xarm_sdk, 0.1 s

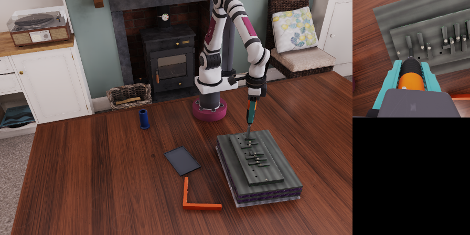R 346 37 961, 0 0 -100, 89 -45 0, 30. Camera 1127 -416 1604, -79 17 -59, 25 97 -5
arm.set_servo_cartesian([346.4, 37.0, 961.4, -179.8, 0.2, 63.2])
arm.set_gripper_position(316)

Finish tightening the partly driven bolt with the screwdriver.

arm.set_servo_cartesian([346.4, 37.0, 959.4, -179.9, 0.2, 63.3])
arm.set_gripper_position(0)
